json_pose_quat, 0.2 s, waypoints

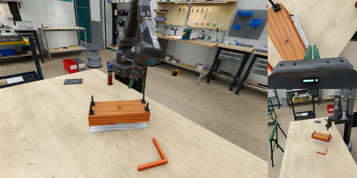R 358 410 189, 13 -25 -96, -80 -60 5, 6. Base. Camera 852 920 552, -63 -61 -48, -72 69 7
{"arm": {"position": [0.358, 0.410, 0.189], "rotation": [0.084, 0.888, -0.438, 0.113], "gripper": 0.006}, "base": [0.000, 0.000, 0.000]}

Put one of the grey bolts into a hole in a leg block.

{"arm": {"position": [0.345, 0.461, 0.201], "rotation": [0.108, 0.881, -0.435, 0.150], "gripper": 0.000}}
